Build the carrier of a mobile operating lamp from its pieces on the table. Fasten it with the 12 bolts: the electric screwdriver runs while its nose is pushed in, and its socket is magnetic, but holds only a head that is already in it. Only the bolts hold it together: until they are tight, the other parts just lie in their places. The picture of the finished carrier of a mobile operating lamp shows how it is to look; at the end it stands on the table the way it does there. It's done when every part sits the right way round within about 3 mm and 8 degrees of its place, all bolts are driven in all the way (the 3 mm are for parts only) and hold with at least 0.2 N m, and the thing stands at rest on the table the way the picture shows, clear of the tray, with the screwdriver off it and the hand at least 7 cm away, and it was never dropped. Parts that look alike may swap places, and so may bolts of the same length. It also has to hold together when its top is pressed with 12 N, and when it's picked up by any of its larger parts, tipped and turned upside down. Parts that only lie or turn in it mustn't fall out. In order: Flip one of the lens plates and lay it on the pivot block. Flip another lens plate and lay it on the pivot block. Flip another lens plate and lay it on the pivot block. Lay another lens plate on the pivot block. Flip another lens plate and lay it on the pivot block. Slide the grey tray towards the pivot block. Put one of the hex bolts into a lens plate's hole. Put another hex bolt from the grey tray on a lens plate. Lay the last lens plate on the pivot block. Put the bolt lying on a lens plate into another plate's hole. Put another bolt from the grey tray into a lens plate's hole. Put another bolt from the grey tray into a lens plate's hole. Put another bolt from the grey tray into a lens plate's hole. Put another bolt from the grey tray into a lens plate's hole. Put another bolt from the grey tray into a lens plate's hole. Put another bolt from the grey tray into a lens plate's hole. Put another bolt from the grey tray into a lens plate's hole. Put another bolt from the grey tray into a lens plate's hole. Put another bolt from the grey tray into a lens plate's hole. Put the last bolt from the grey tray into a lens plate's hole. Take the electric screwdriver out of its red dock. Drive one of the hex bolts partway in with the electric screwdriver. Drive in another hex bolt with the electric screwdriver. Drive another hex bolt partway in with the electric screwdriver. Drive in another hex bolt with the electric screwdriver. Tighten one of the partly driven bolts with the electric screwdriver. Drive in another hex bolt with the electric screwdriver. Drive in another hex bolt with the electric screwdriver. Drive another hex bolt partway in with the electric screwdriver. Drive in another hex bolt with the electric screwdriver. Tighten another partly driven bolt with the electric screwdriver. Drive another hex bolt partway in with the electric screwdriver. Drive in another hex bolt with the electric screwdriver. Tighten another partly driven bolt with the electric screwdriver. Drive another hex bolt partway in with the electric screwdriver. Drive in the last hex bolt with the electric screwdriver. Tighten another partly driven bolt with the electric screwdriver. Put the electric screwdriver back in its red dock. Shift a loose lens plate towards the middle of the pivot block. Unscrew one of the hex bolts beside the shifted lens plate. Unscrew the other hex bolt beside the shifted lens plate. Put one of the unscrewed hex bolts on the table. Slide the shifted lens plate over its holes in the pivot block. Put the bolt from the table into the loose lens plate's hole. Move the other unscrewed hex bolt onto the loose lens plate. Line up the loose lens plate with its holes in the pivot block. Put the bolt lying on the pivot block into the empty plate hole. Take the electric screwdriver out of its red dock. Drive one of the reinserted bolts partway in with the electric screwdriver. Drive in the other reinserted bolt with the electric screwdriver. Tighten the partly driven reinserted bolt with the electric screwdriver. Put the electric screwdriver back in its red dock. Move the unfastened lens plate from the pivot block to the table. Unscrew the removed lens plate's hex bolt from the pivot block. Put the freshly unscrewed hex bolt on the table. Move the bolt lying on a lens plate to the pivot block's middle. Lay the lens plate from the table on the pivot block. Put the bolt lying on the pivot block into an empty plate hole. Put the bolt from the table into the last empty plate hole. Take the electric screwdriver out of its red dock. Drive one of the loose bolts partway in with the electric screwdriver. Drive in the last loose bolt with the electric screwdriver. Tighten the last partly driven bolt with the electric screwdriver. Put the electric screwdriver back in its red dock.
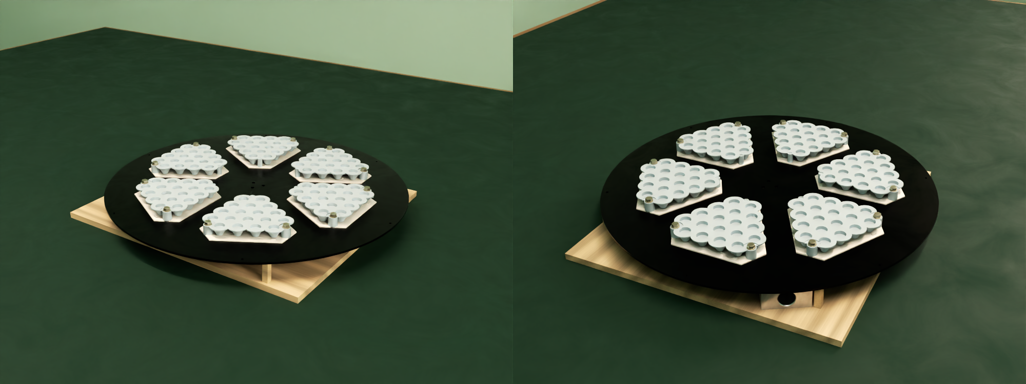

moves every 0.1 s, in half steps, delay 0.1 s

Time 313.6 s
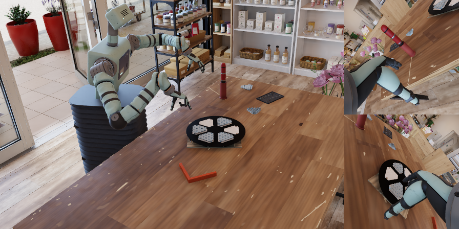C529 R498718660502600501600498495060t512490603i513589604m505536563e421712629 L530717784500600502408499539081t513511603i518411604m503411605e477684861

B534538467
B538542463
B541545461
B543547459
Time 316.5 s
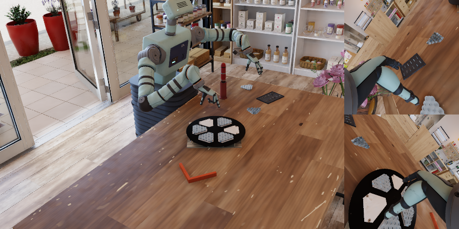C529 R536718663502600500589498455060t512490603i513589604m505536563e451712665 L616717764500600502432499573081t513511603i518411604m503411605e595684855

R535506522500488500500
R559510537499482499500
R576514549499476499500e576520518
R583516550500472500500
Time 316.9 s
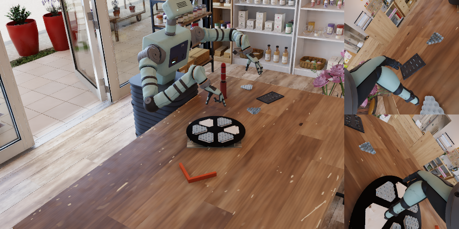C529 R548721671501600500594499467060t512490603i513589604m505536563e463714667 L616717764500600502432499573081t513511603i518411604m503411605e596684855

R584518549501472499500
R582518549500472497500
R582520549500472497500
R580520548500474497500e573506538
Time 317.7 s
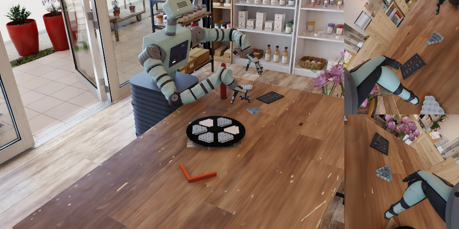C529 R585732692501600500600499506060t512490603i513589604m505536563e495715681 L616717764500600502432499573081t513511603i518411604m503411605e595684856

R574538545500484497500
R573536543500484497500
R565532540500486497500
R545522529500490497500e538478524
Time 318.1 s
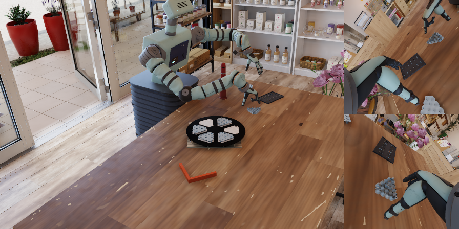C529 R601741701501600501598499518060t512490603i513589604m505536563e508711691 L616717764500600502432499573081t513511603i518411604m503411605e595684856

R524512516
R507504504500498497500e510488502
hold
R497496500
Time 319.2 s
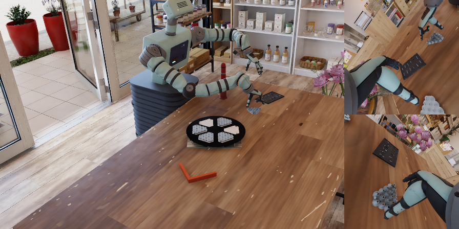C529 R605743703502600501598498520060t512490603i513589604m505536563e510709691 L616717764500600502432499573081t513511603i518411604m503411605e595684856

R496502501t500511501i500489501
R493504501t500515501i500485501
R493506501t500513500i500486500
R494506500t500511500i500487500
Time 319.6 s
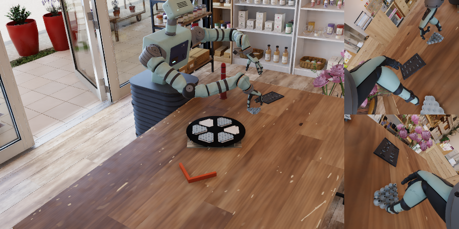C529 R604745703502600501598498520038t513504605i513573605m505536563e510710691 L616717764500600502432499573081t513511603i518411604m503411605e595684856

R494508500t500512500i500488500
R493508501t500507500i500494500
R493508501t501519497i501483497m500500498
R494508500t503532490i504471490m500500497
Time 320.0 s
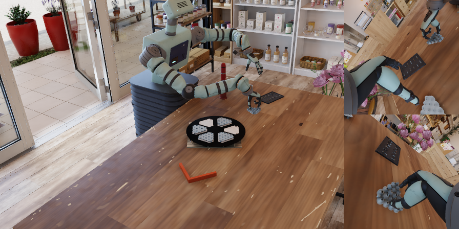C529 R603747704502600501598498520020t513516604i513561605m505536562e509711692 L616717764500600502432499573081t513511603i518411604m503411605e595684856

R497508500t504538484i505465484
R497508500t499491502i498510503m500500499
R497510500i498518506m500500502
R497510500t500483505i498517505
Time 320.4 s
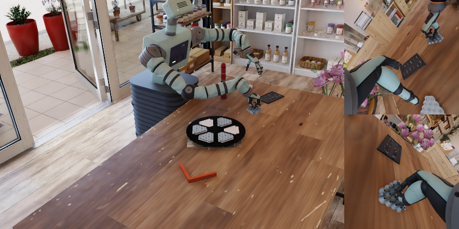C529 R603750704502600501598498521000t513530602i515549603m505536560e509712692 L616717764500600502432499573081t513511603i518411604m503411605e595684856

R497496500t500486503i498513502
Rt500484504i497515503
Rt500485502
R496498499t500495500i499502500
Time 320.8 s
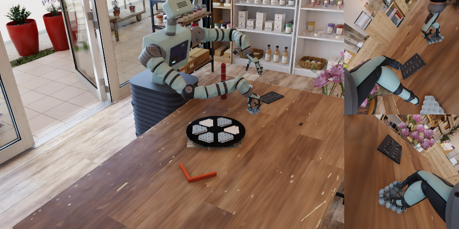C529 R604750704502600501598498521018t513518605i513561605m505536562e509711692 L616717764500600502432499573081t513511603i518411604m503411605e595684855

hold
hold
hold
R497498500
Rt499497501
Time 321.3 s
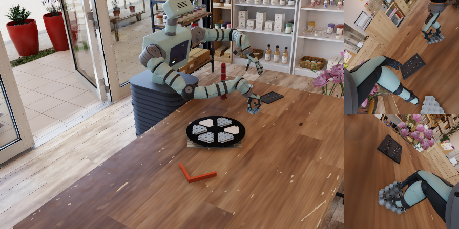C529 R603750704502600501598498520018t513517604i513560605m505536562e509711692 L616717764500600502432499573081t513511603i518411604m503411605e595684856

Rt500503500i501497500
R497500500t500509499i501492499m500500498
Rt501514497i502487497m500500497
Rt500507499i500495499
R493500501500504500500m500500497
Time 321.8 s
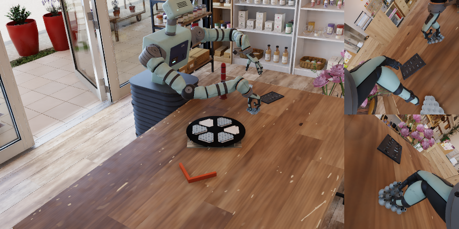C529 R603750704502600500598498520011t513522604i514555604m505536559e509711692 L616717764500600502432499573081t513511603i518411604m503411605e595684856

R487502504500508500500
R482502507500512500500t500501500i500499500m500500497
R473502510500518500500t500498500
R464502515500524500500t500493501i501502501m500500502
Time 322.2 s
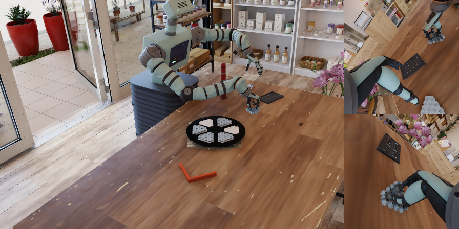C529 R600749705503600500599497511011t513524604i512560605m505536556e505715691 L616717764500600502432499573081t513511603i518411604m503411605e595684856

R460502517500528500500
R457502517500530503500m500500505
R460502517500528503500m500500504
R466502514501526501500t500498500i500495499
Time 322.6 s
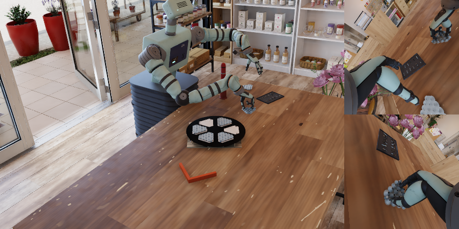C529 R593749709503600500599497489020t513519604i513566606m505536561e499722693 L616717764500600502432499573081t513511603i518411604m503411605e595684856

R472502511501520501500i500493499
R479502507500514503500
R486500506500510503500i501493499
Ri501492499
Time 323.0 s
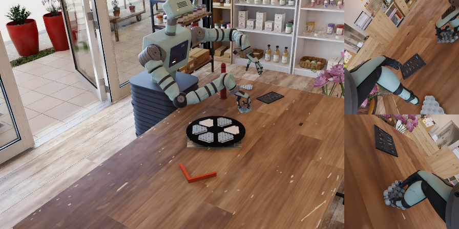C529 R589749711503600500597497477020t512518604i512564605m505536562e497725695 L616717764500600502432499573081t513511603i518411604m503411605e595684855

Ri501491499
hold
Ri501492499
Ri501492499e500512523
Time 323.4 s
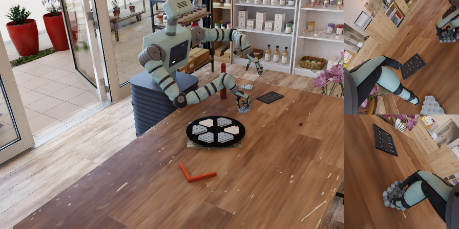C529 R589749711503600500597497477019t513517604i512562605m505536562e497725695 L616717764500600502432499573081t513511603i518411604m503411605e595684855

Rt500499500i501494499
Ri501497500
Re503492489
Ri500499500
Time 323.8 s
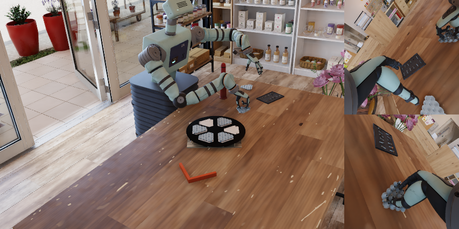C529 R589749711502600500597498477018t513517604i513559605m505536562e497726697 L616717764500600502432499573081t513511603i518411604m503411605e595684855

hold
Ri501500500
R497498500i500501500
R497492500e503492492
R497486500t500498500i500504500
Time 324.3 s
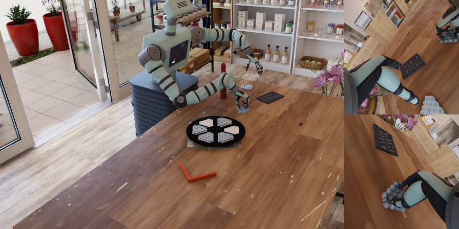C529 R589749711502600500597498477019t513517604i513559605m505536562e497725696 L616717764500600502432499573081t513511603i518411604m503411605e595684855

R497476500t500492500i500510500
R499468501t500487500i499515500e511488492
R499472501t500483500i499518500
R497482500t500482500i500517500
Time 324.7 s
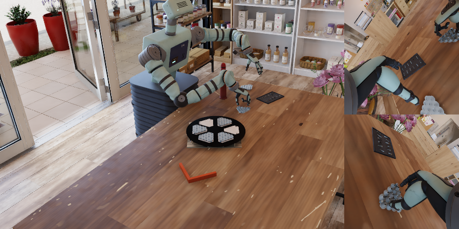C529 R589744711502600500597498477037t513505605i513574605m505536562e498724694 L616717764500600502432499573081t513511603i518411604m503411605e596684856

R497488500t500484499i500515499
hold
hold
hold
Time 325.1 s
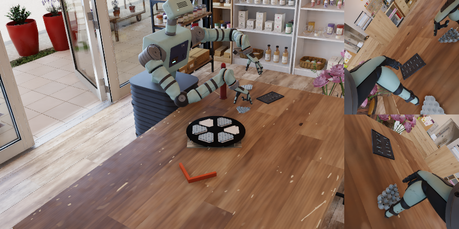C529 R589743711502600500597498477059t513490603i513587604m505536562e499723694 L616717764500600502432499573081t513511603i518411604m503411605e596684856

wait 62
Ri501502500m500500506
Ri503502500m499505522
Ri504502500m498527538
Ri504501500m498547536
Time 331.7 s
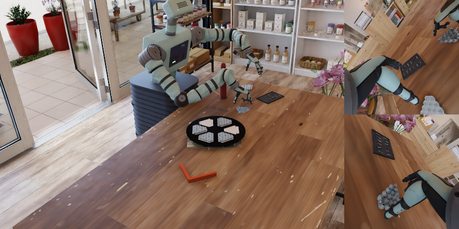C529 R589743711502600500597498477063t513490603i515589604m504541584e499723694 L616717764500600502432499573081t513511603i518411604m503411605e595684856

Rm498544521
Rm501531506
Rm501515500
hold
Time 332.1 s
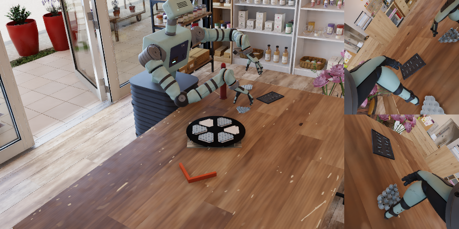C529 R589743711502600500597498477081t513490603i518589604m503587606e499723694 L616717764500600502432499573081t513511603i518411604m503411605e595684856

hold
hold
Li499500500m500508500
Li497500500m500529494
Li496500500m501547476
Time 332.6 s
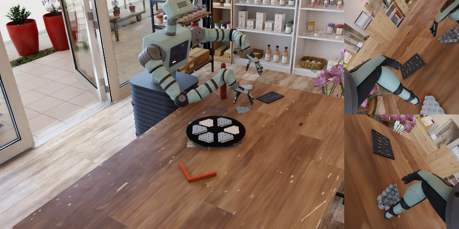C529 R589743711502600500597498477081t513490603i518589604m503590605e499723694 L616717764500600502432499573081t513511603i517411604m503421605e595684856

Li496500500m502543464
Lm502524467
Lm501508481
Lt500499500m500502492
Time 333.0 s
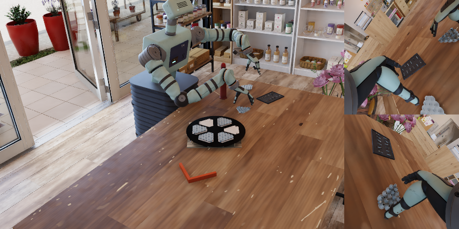C529 R589743711502600500597498477081t513490603i518589604m503590605e499723694 L616717764500600502432499573061t513511603i513412604m505463568e595684856

Lm500501495
Lm500500496
hold
hold
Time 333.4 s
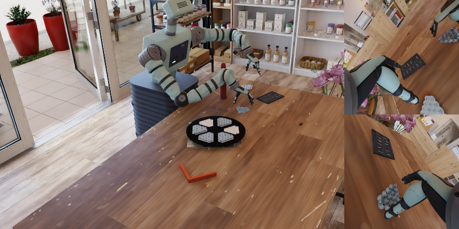C529 R589743711502600500597498477081t513490603i518589604m503590605e499723694 L616717764500600502432499573060t513510603i513412604m505463562e595684856

Lt500492501i500503501
R497496500499494499500 L496498496496504499500t500487501i500509501
R497498497499488499500 L492498491492508497500t500484501i500512501
R499498496500482500500 L489498486486514497500t500486501i500511500
R499498493500474500500 L487500481480522497500t500486500
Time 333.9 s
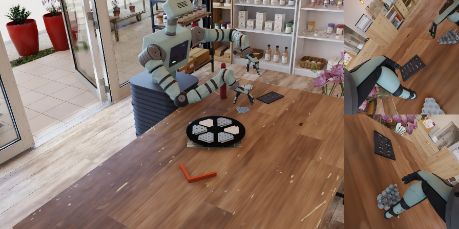C529 R589743711502600499599498483081t513490603i518589604m504590605e498723692 L615717763501600497435503576041t513497604i513423607m505463562e594686857

R499498493501470499500 L485500479477524497500t500487500i500506499
R500498492501468499500 L483500477476524496500t500495500i500510500
R500498492500466500500 L482500476476526496500t500498500i500511500
R500498494500466500500 L483500477476526496500t500498500i500504500
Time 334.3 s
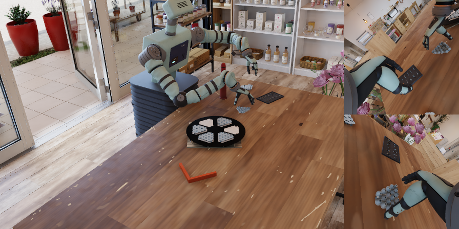C529 R589743709503600500600497507081t513490603i518589604m504590605e497720688 L612718757502598480451518585024t513485605i513433606m505463562e591692860

R501500493501466499500 L485500476476526496500i500505500
R500500492501468499500 L486500477475526497500i500504499
R500498492500468500500 L483500474475524497500t501486497i502517496m500500498
R500498494500466500500 L482502473475524494500t502474492i503527491m500500497
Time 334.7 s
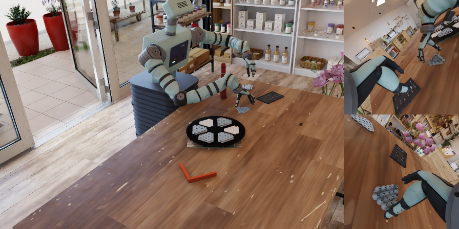C529 R589744707503600501595497532081t513490603i518589604m504590605e498717685 L609718751499592462469536588019t513483605i513440605m505463562e588698861

R500498494501468499500 L482502473475526494500t502476492i503523492
R500496494501472499500 L485502473476526496500t499510502i499488503m500500502
R500496497500478500500 L485502473476524496500m500500502
R500498497500486500500 L485502470476524496500
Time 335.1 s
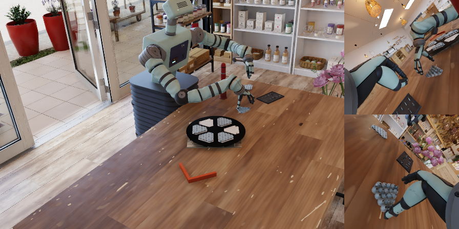C529 R590744706503600502585497553081t513490603i518589604m504590605e501714685 L606719744493584446488553584001t513471602i514451603m505464561e587705857

R499498499500494500500 L482502467476526496500m500500501
L482504464475526494500
L481504463475526494500
L478504460476524496500
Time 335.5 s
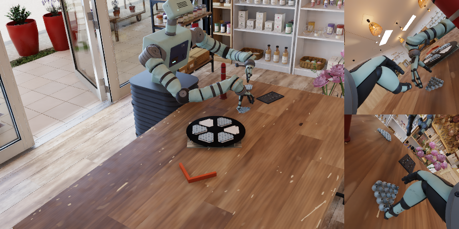C529 R590744705502600502582497557081t513490603i518589604m504590605e501714685 L602720737484573433505568573018t513482604i513440605m505464562e582719846

L478502460479524496500
L479500464479522496500
R497496500 L482498473483516497500
L486498483490510498500
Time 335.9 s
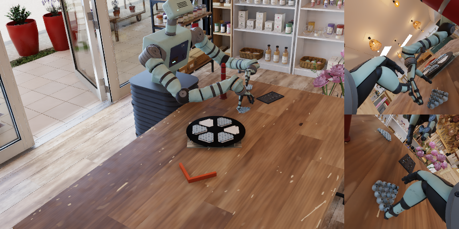C529 R590744705502600502582497557081t513490603i518589604m504590605e501714685 L598720728473561426519579558018t513482604i513440605m505464562e578727834

L492496494496504499500
hold
hold
L497498500
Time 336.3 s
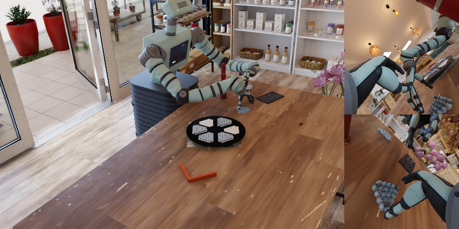C529 R590744705502600502582497557081t513490603i518589604m504590605e501714685 L596720727471559425521581555018t513482604i513440605m505464562e578727833

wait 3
R497496500
hold
R497498500t500502501i500498501m500498500
R496500499
R496502499m500498500
R497506500
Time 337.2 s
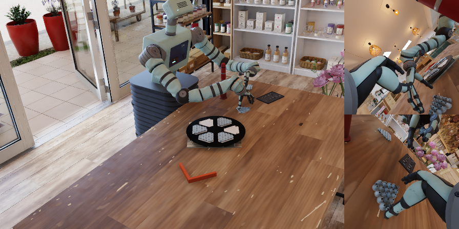C529 R590745705502600502582497557081t512491604i518588605m504588605e501714685 L596720727471559425521581555018t513482604i513440605m505464562e578727833

R499508501499500501500
R497506500
R496506501
R496506501
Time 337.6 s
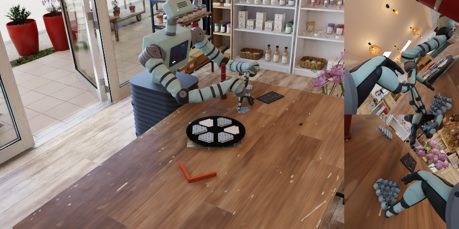C529 R590747705502600501582498557081t513492604i518588605m504588605e501715686 L596720727471559425521581555018t513482604i513440605m505464562e578727833

R497506500
R499508501
R499508501
R497506503
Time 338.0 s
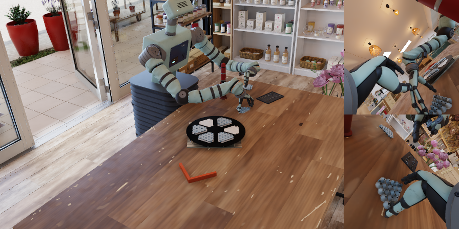C529 R590749705502600501582498557081t513492604i518588605m504588605e501715686 L596720727471559425521581555018t513482604i513440605m505464562e578727833

R496506501
R496506499
R496506499
R497496500
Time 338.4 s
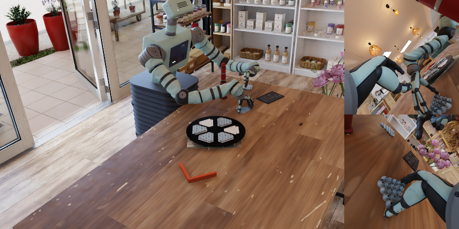C529 R589751705502600501582498557081t513492604i518588605m504588605e500716687 L596720727471559425521581555018t513482604i513440605m505464562e578727833

hold
Rm500499500
hold
hold
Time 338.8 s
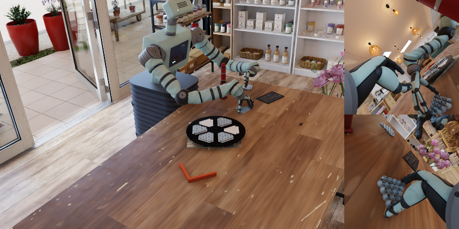C529 R589751705502600501582498557081t512492604i518588605m504587605e500716686 L596720727471559425521581555018t513482604i513440605m505464562e578727833

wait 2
Rt500503500i500499500m500499500
R497498500t500508500i500493500m500493500
R497502500t500513500i500488500m500488500
Rt500513500i500488500m500488500
Rt500503500i500501500m500487500
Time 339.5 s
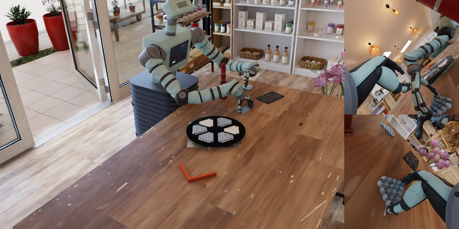C529 R589751705502600501582497557068t512499604i518580605m503581605e500716687 L596720727471559425521581555018t513482604i513440605m505464562e578727833

Rt500505501i500497501m500500501
Rt501507501i500495501
hold
hold
